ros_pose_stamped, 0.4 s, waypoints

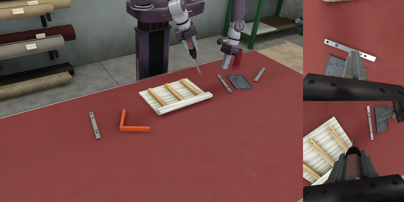R 452 -121 1008, 9 39 -91, 35 85 40, 33. L 463 111 858, 11 -27 -96, -97 18 -16, 0. Base. Camera 1404 -870 1543, -71 40 -58, 48 88 1
right_pose: {position: {x: 0.4517, y: -0.1207, z: 1.0083}, orientation: {x: 0.183, y: 0.961, z: 0.206, w: 0.008}}
right_gripper: {position: 0.0331}
left_pose: {position: {x: 0.4629, y: 0.1113, z: 0.8580}, orientation: {x: 0.625, y: -0.767, z: 0.139, w: 0.043}}
left_gripper: {position: 0.0000}
base: {forward: 0.0000, left: 0.0000, turn_left: 0.000}

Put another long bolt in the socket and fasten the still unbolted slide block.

right_pose: {position: {x: 0.4732, y: -0.1439, z: 1.0083}, orientation: {x: 0.098, y: 0.989, z: 0.109, w: 0.016}}
right_gripper: {position: 0.0002}
left_pose: {position: {x: 0.4733, y: 0.1512, z: 0.8380}, orientation: {x: 0.590, y: -0.807, z: 0.027, w: 0.001}}
left_gripper: {position: 0.0047}
base: {forward: 0.0000, left: 0.0002, turn_left: 0.000}
